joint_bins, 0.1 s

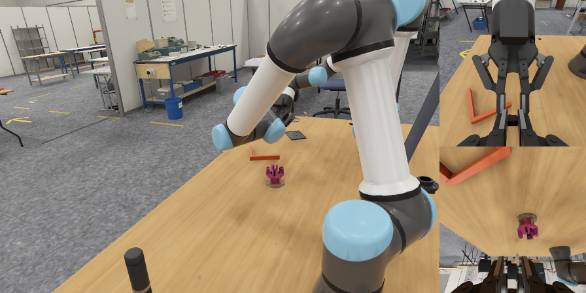R joints -10 -7 136 116 40 -106, 429 -164 166, 0 78 -63, -100 0 0, 25. L joints 28 19 118 167 46 -49, 430 -120 186, -1 -79 -62, -100 0 1, 14. Camera 34 938 586, 48 -79 -38, -87 -49 -8

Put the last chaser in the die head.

125 125 127 121 129 124 73 128 128 128 128 128 128 24
